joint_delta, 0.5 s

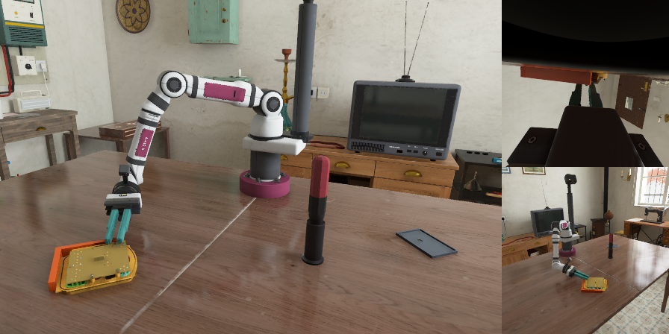R joints 45 73 87 75 83 -3, 504 -178 33, 83 49 -27, -50 86 1, 13. Camera 1018 343 416, -89 -34 -30, -37 93 2

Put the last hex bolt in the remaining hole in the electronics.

R488367658447442380500
